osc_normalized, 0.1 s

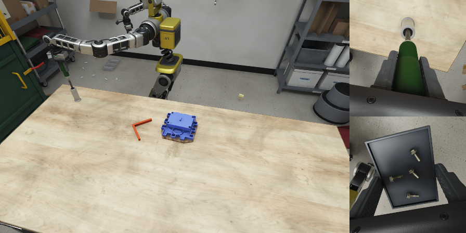R 433 -261 148, 0 0 -100, 63 -78 0, 78. L 480 527 260, 1 -1 -100, 99 14 0, 30. Base. Camera -558 1401 983, 22 -67 -71, -95 -31 0

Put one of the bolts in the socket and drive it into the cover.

[0.000, 0.000, 0.000, 0.000, 0.000, 0.000, -0.23, -0.003, -0.005, 0.087, 0.000, 0.000, 0.000, 0.99, 0.000, 0.000, 0.000]
